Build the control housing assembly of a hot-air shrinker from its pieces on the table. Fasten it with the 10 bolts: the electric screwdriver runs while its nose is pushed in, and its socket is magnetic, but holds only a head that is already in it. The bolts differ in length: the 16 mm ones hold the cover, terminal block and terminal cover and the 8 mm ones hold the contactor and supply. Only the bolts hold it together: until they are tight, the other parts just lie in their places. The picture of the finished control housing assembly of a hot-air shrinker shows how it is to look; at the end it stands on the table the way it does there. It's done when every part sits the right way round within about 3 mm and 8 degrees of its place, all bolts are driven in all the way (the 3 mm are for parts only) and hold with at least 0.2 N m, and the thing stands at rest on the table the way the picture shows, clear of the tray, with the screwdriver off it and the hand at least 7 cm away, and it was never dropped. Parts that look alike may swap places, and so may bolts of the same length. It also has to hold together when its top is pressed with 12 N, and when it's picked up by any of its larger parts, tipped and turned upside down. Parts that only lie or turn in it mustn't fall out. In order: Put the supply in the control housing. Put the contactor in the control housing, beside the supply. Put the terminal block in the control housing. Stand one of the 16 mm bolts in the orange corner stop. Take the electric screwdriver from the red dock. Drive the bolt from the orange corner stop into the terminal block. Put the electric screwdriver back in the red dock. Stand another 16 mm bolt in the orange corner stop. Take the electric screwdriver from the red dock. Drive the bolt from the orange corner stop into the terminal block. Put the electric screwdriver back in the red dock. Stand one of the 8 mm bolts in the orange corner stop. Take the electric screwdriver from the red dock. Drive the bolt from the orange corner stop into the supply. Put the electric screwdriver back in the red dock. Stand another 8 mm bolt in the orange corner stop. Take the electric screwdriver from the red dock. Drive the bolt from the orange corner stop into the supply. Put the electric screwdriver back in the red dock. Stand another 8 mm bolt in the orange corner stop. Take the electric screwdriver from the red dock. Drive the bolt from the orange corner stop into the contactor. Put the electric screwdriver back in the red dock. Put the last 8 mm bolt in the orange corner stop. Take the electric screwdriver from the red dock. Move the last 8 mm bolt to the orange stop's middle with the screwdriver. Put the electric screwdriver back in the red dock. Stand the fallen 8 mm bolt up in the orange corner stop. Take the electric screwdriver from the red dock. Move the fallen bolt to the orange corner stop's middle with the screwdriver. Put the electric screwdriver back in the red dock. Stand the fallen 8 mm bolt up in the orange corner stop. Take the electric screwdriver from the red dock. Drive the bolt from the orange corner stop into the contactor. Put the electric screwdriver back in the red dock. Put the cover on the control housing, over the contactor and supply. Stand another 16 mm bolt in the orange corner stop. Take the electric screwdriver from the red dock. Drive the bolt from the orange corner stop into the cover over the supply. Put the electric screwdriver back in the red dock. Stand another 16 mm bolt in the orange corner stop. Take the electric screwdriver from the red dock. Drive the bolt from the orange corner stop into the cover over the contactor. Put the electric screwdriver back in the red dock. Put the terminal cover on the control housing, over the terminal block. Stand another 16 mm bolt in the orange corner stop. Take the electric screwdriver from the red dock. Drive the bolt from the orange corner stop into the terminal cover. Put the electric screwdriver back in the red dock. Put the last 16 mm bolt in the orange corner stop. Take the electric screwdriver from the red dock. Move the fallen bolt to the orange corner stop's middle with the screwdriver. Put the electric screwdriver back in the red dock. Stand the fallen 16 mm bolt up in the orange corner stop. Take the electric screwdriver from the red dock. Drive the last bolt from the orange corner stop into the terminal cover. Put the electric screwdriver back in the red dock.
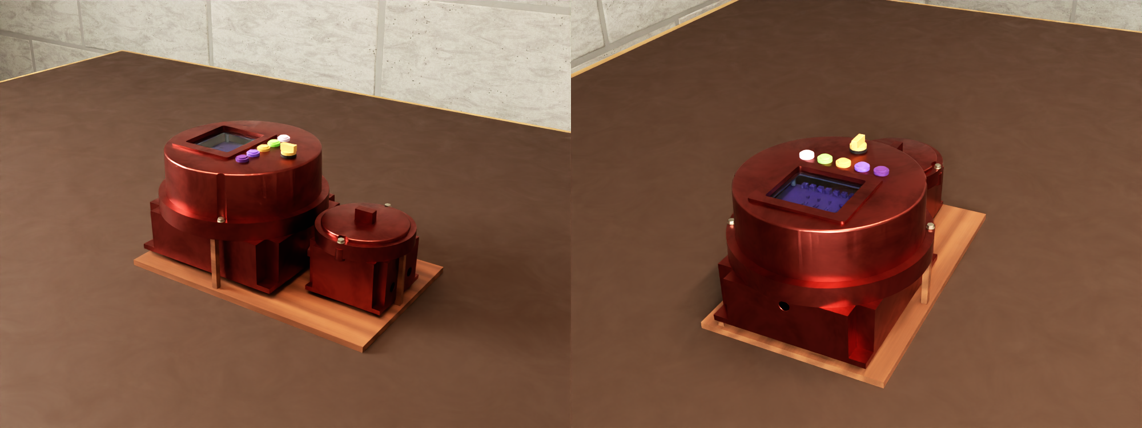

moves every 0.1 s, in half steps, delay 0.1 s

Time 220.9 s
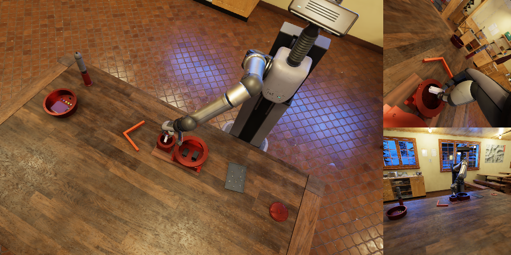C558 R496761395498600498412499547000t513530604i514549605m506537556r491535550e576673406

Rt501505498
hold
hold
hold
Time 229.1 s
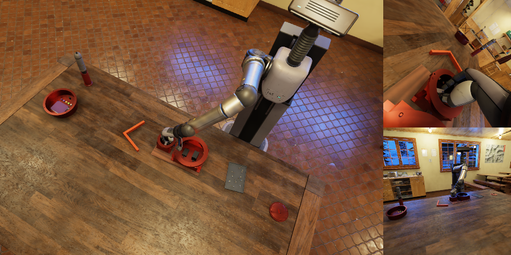C558 R496779396495600495411498546003t513528605i513551605m506537556r491535550e574686403

hold
Rt500498500i500502500m500500502r500499502
Rm500499503r500499504
Ri500501500
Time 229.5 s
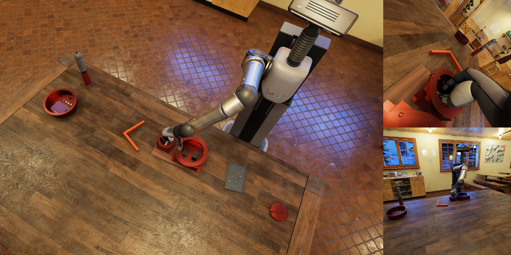C558 R496779396495600495411498546006t513526605i513552605m506537556r491535550e574686403

Rm500500502
Rt500499500
Rm500501501
Rt500498500m500500501
Rt499498500
hold
hold
Rt499497500m499501501
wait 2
R503496501
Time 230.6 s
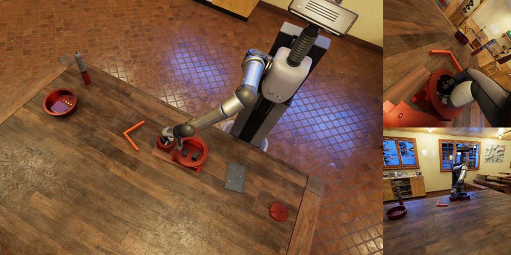C558 R496779396495600495411498546006t513526604i513553605m505536560r491534554e574686403

R502486499
R502474499t500496501
R502462499t500497501
R503454501t501500501
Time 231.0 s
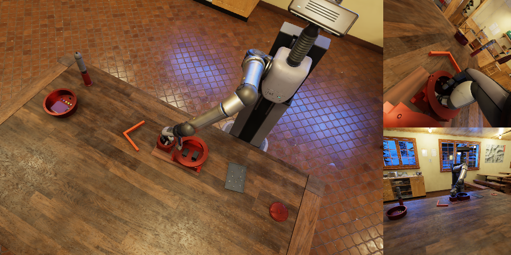C558 R496776396495600495411498546009t512523604i513553605m505537561r491534554e574685403

R503450501t501502500m500500501r500500501
R503448501t500502500
R503452501r500500501
R503460501m500500501r500500501
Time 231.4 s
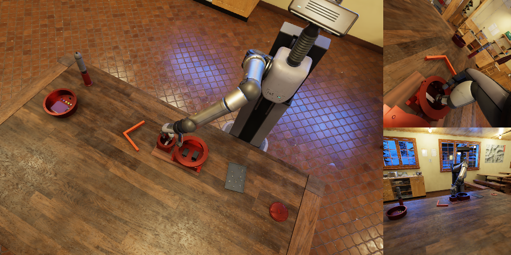C558 R496768396495600495411498546008t513524605i513553605m505537561r491534554e576679404

R503476501
R503488501
hold
hold
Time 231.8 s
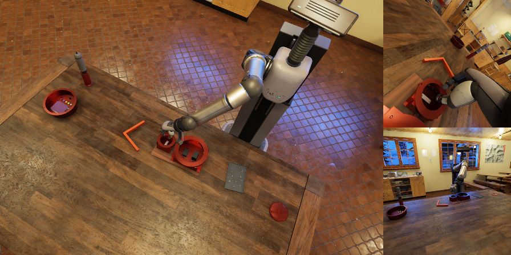C558 R496764396495600495411498546008t513524605i513553605m505537562r491534555e577675405

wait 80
Ri500501500
Rt500494501i499508502
Rt500482502i499521502
Rt500471500i500528500
Rt500471497i500527496
hold
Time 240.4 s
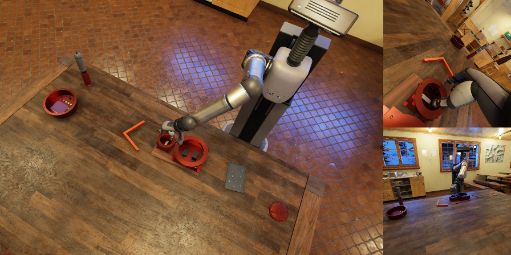C558 R496764396495600495411498546033t512509607i512572608m505537562r491534555e577675405

Ri500508498
hold
hold
hold
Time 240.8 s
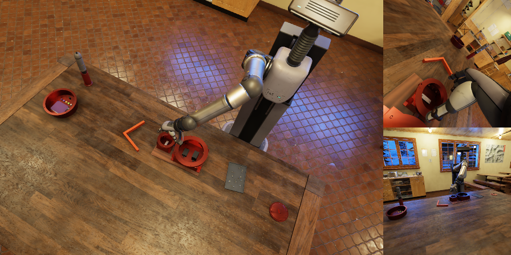C558 R496764396495600495411498546060t512490603i512589604m505537562r491534555e577675405

hold
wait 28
R503498498500496500500t500509500i500493500
R506498494500492500500t500514496i500488494
R511498488500484500500t500516489i500488492
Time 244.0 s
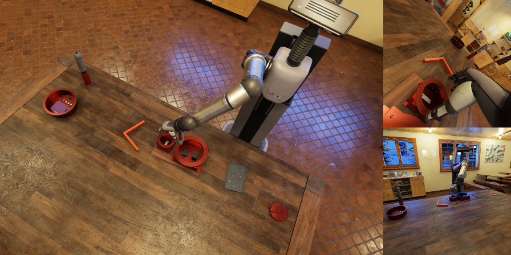C558 R496764396495600495411498545053t512494604i512583605m505537562r491534555e577675405

R518498479500478500500t500512487i500489487
R523496472500470500500t501511490i501490491
R528496466501464502500t501511496i501490495
R532496461500458500500t501510499i501490499
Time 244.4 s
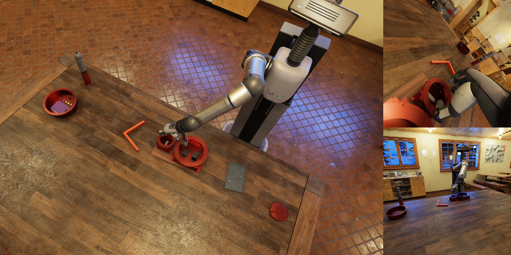C558 R499764392496600494405498531028t513511591i513567592m505537562r491534555e578673406

R535498462500456500500t501511500i501488500
R538500462502456499500i501489500
R541500463503458501500i501495500
R542498462501458502500t501504500i501496500
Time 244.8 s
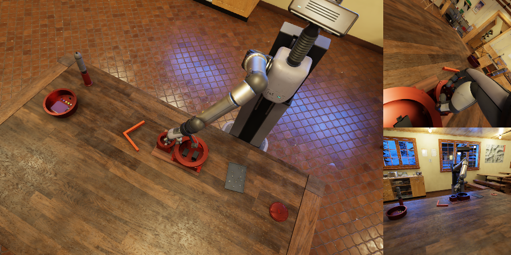C558 R505764385497600494400498505010t514523591i515554592m505537562r491534555e580670407

R546498460500458500500t500499499i501497499
R548498461500456500500t500502497i501491496m500500499r500500499
R548500463500456500500t501509494i503486492m500500497r500500497
R551498464500456500500t502513494i503486492
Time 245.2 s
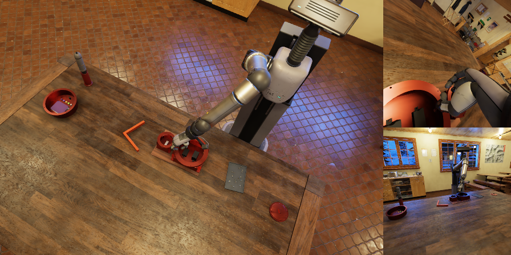C558 R512764377498600494403497478004t514525589i516548590m505537561r491534555e582667408

R555498468502458499500t500500502i499506503m500500502r500500501
R556494470500458500500m500500502
R558494471501458502500
R559494473501456502500m500500501e508484509
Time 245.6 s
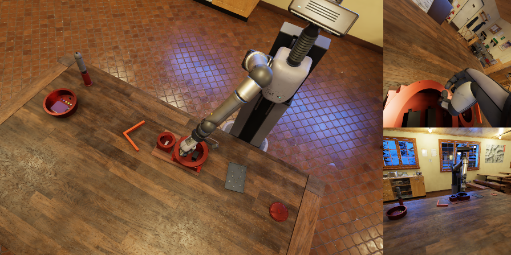C558 R522763371500600495412497453001t515529590i515549590m505536562r491534555e583664409

R560496472501456502500
R563498473500456500500
R564502474500456500500
R565504476502458499500
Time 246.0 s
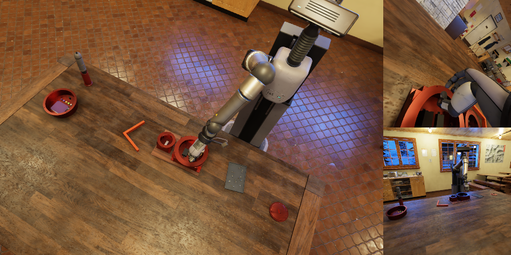C558 R532763366500600495428497431004t515527590i515551591m505536562r491534555e584661411

R567506479500458500500
R568508481500458500500
R568514484500456500500
R567518487501456502500e488502500
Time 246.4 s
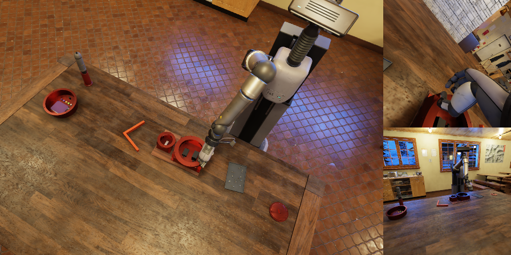C558 R544765362501600496449497414004t515527590i515551591m505536562r491534555e585660411

R568522488501456502500
R570524492500458500500e485506498
R571526496500458500500
R568526500500458500500e480510498
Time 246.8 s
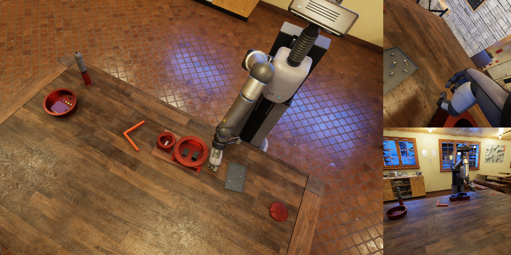C558 R556769360501600497473497404004t515527590i515551591m505536562r491534555e583661411

R568528503500456500500
R566528504500456500500
R567526506498456501500
R565524507498458501500
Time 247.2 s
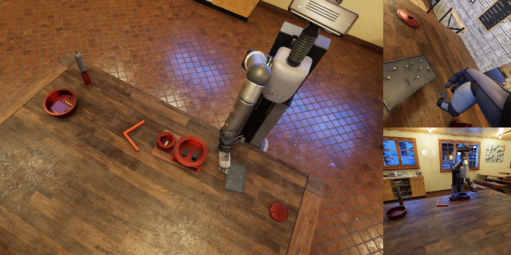C558 R568774360501600497500497400004t515527590i515551591m505536562r491534555e581663410

R566524508498458501500e493516493
R557524509500464500500e481518495
R542530507500474500500e477522493
R524534504500484500500
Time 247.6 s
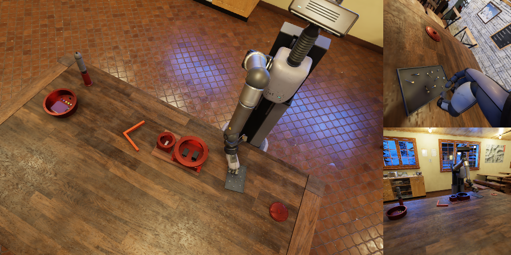C558 R578779361501600497525497403004t515527590i515551591m505536562r491534555e580666409

R513536502500492500500
R506530501
hold
R501506502
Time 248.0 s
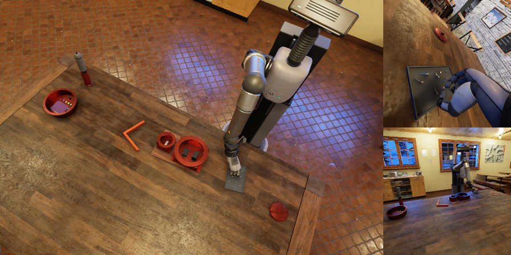C558 R581785361501600497530497405004t515527590i515551591m505536562r491534555e578671406

hold
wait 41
R503502501
R504506502500498500500
R506510501
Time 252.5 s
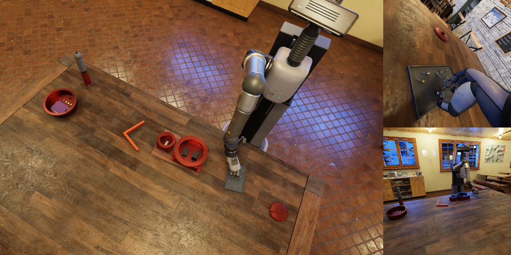C558 R581785361501600497530497405004t515527590i515551591m505536562r491534555e578672406

R506512501500496500500
R506512501
R506512501500496500500
R504510500
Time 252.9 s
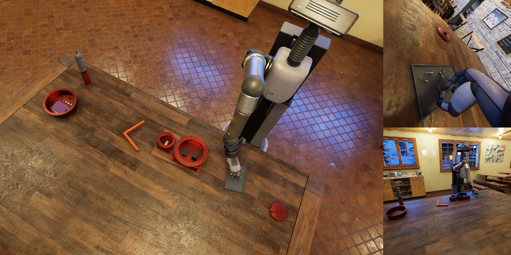C558 R581788361502600497532497405004t515527590i515551591m505536562r491534555e578674405

R503510501
R501510502
R501510502
R501508502
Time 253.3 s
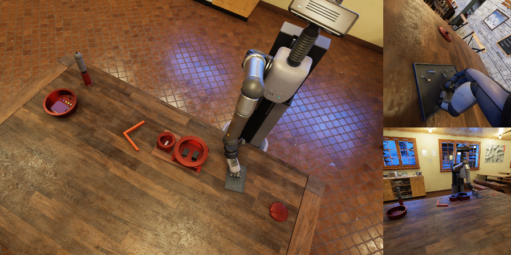C558 R582790361502600497532497405004t515527590i515551591m505536562r491534555e578676404

R501506502e493506500
R501504502e488504503
R500504500e483506503
R500504500
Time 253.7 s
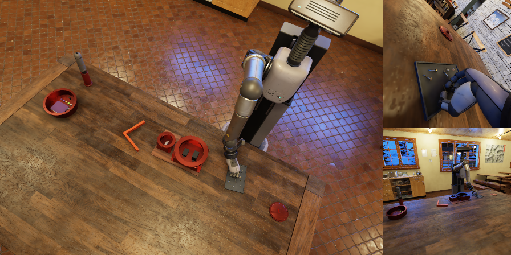C558 R582791361502600497532497405004t515527590i515551591m505536562r491534555e577677404

R502504499
R502498499
hold
Rt500499501
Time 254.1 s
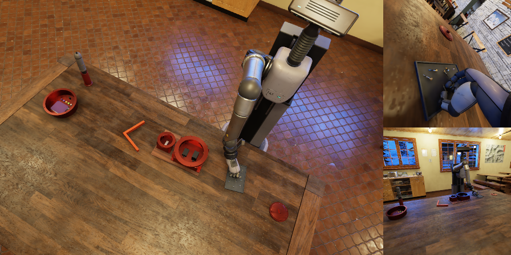C558 R582791361502600497532497405004t515527590i515551591m505536562r491534555e576678405

R501500502
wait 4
Rt500501500i500499500
Rt500504499i500497499m500500498r500500499
Rt501505498i501496498m500500497r500500497
hold
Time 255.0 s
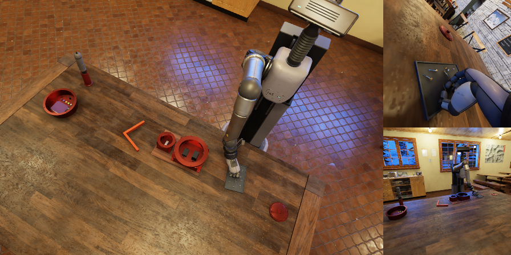C558 R582791361502600497532497405001t515529590i515550591m505536561r491534555e576678405

Rt500498501i500501501m500500502r500500501
R502500499m500500502
R501498502r500500503
Rm500500501
R501500502i499501501
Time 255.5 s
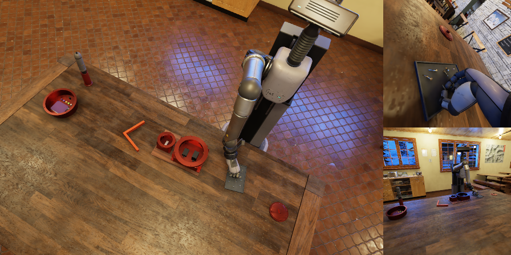C558 R582791361502600497532497405001t515529590i516549591m505536562r491534555e576678405

hold
Rt499499501i499501501
hold
Rt500504501i501496501
hold
Rt500504500i500495500
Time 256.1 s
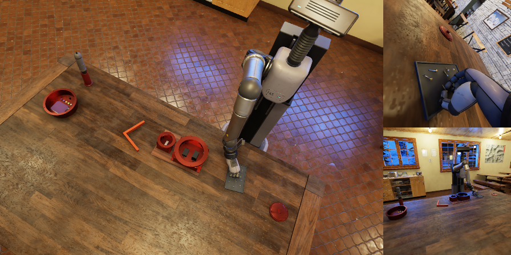C558 R582791361502600497532497405000t514530591i516548592m505536562r491534556e576678405

Rt500504500i500495500
hold
Rt500499500i500499500
Rt501501498i501498498m500500499r500500499
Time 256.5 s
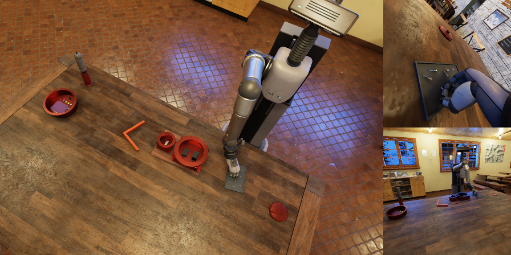C558 R582791361502600497532497405000t514533591i516544592m505536562r491534556e576678405

Rt501503497i501497497m500500497r500500497
Ri501496498
Ri500497499m500500497
Rt500503499m500500497r500500498
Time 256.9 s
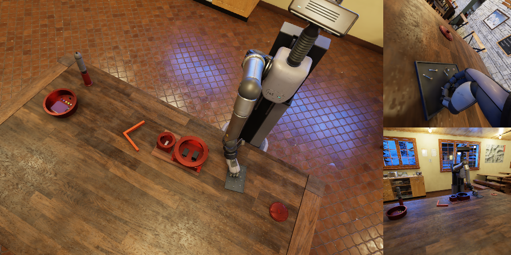C558 R582791361502600497532497405000t515533589i516544591m505536560r491534553e576678405

Rr500500498
Rm500500498r500500498
Rm500501498r500500498
Rr500501498
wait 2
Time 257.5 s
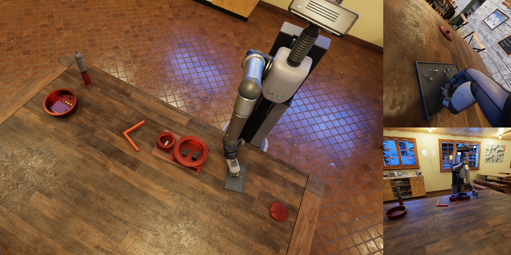C558 R582791361502600497532497405000t515533590i516544591m505537556r491535549e576678405

hold
hold
hold
hold
hold
hold
hold
hold
hold
Rt501503499
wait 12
R500498500
R500494500m500500499
R500486500r500500499
R500478500t500502499
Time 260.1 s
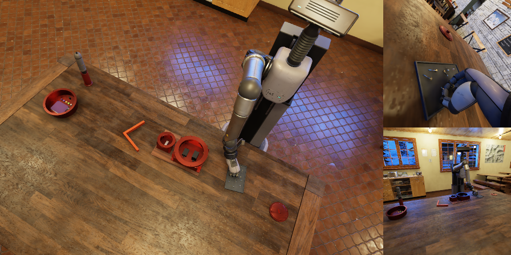C558 R581791361502600497532497405000t515533590i516544591m505537555r491535549e576677405

R501470502
R501452502
R502434503m500500501r500500501
R503410501t500502500
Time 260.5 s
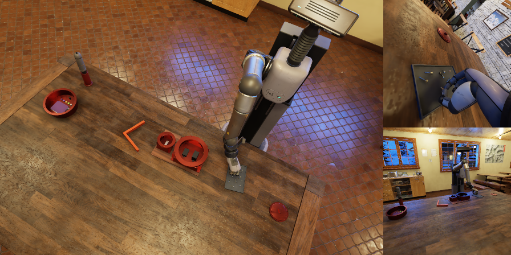C558 R581786362502600497532497405000t515533590i516544591m505537555r491535548e575673407

R504396500
R504394500
R503404501
R502426499t500501499
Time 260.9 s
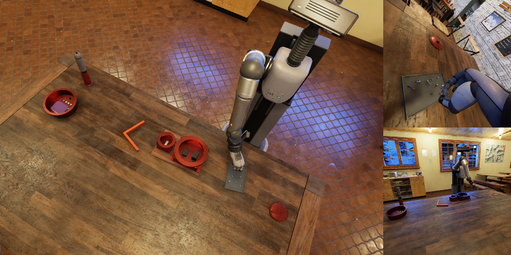C558 R582769361502600497532497405000t515533590i516544592m505537556r491535549e573659416

R502450499
R502472499m500500501
Rr500500501
hold
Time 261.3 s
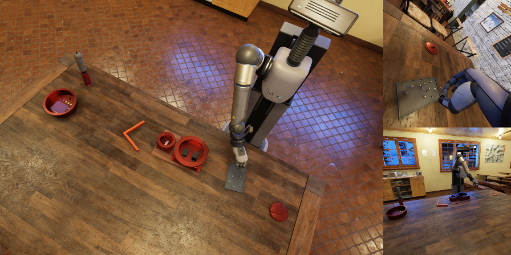C558 R582758361502600497532497405000t515533590i516544591m505537556r491535549e569653424

hold
hold
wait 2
B500497500
B502489500
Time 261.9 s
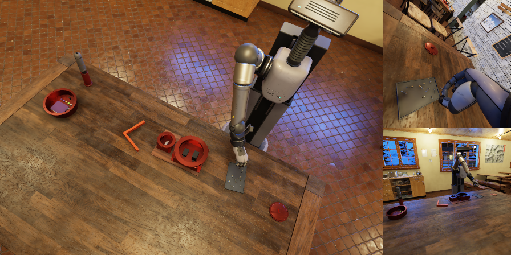C558 R582758361502600497532497405000t515533590i516544591m505537556r491535550e568653424

B503479500
B505468500
B506458499
B507450499
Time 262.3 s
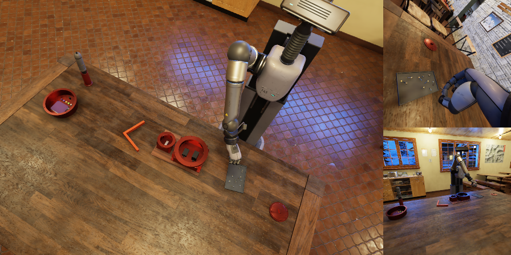C558 R572758365501600497532497405000t515533590i516544591m505537556r491535550e560653427

B508444499
B509439499
B509435499
B510434500
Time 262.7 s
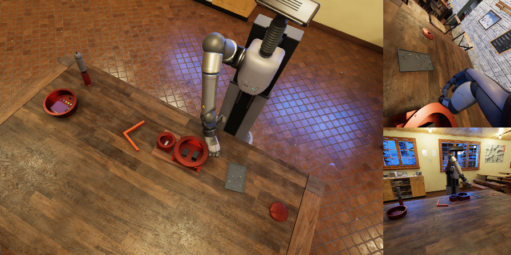C558 R547758374502600497532497405000t515533590i516544591m505537556r491535550e537653435

B510434500
B509436499
B508440499
B508446499
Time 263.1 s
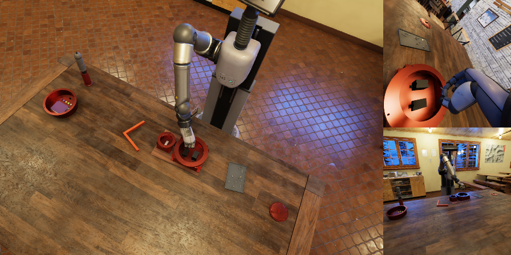C558 R520758384502600497532497405000t515533590i516544591m505537556r491535550e510653445

B507453499
B506462500
B504471500
B503482500
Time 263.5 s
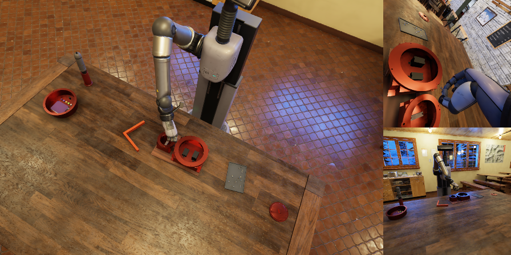C558 R501758390502600497532497405000t515533590i516544591m505537556r491535550e490653453

B501492500
hold
Rt500501500
hold
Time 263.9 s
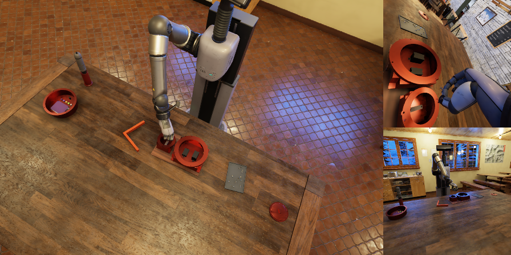C558 R499758391502600497532497405000t515533590i516544591m505537556r491535550e486653454

hold
hold
hold
hold
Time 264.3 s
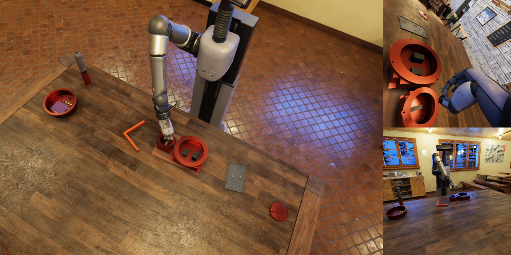C558 R499758392502600497532497405000t515533590i516544591m505537556r491535550e485653454

hold
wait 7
R490502504500502500500
R476506508500506500500
R453514515500510500500
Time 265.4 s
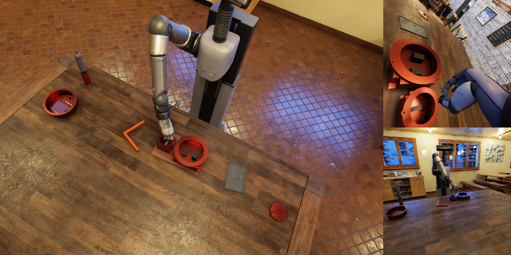C558 R498758392502600497532497405000t515533590i516544591m505537556r491535550e485653455

R433522521500514500500
R413530526500518500500
R399536530500522500500
R390538531499524503500
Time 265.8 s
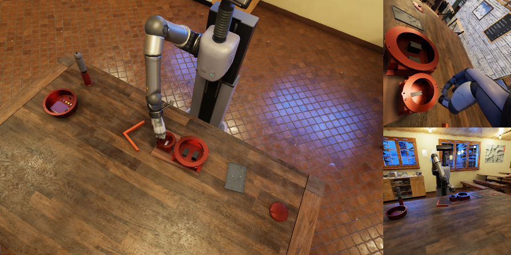C558 R487762395502600497524497403000t515533590i516544591m505537556r491535550e481655456

R385538531499524503500
R386538533501524502500
R387538535501524502500t500502500
R392538534500524500500e453538520
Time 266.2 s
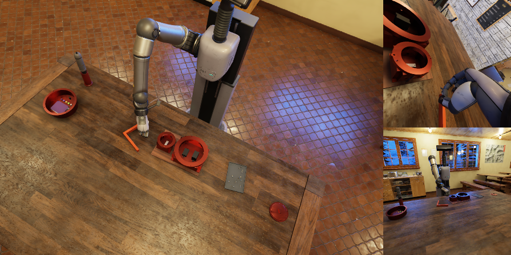C558 R467769401501600497509497401000t515533590i516544591m505537556r491535550e472661459

R398536533498524501500
R416536528501520502500
R438534522501514502500
R463534516
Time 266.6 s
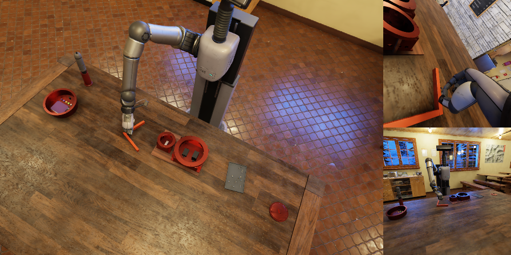C558 R449776407500600497495497400000t515533590i516544592m505537556r491535550e464668462

R485534509
R498524504
R503512501
hold
